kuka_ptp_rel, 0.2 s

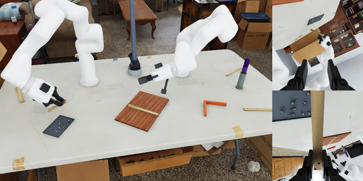R joints -1 23 -41 110 45 90 58, 467 -476 152, 0 70 -72, -88 34 33, 17. L joints 129 -51 -92 132 57 19 27, 466 -41 225, -1 -96 -29, 86 -15 48, 40. Camera 1471 -266 861, -81 15 -56, 18 98 0

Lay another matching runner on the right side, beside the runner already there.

R: PTP_REL {A1 -0.44, A2 -2.71, A3 3.03, A4 3.69, A5 3.55, A6 3.41, A7 -6.79}
R: GRIP(0.3)
L: PTP_REL {A1 1.95, A2 -1.98, A3 -0.21, A4 -0.66, A5 0.97, A6 -1.81, A7 -1.39}
